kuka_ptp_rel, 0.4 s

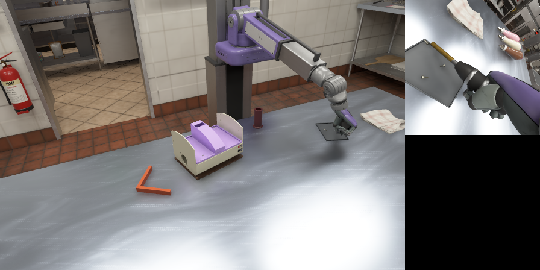R joints -5 76 182 14 -59 -66, 731 85 36, 1 -34 -94, 47 83 -30, 0, tips 36 66 101, 19 31 76, 5 29 74, -8 26 68, -19 29 64. Torso joints 682. Base. Camera 1470 -762 711, -80 27 -53, 35 93 -6

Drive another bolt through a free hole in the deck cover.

PTP_REL {A1 -1.80, A2 0.94, A3 12.6, A4 -9.68, A5 -6.02, A6 10.11}
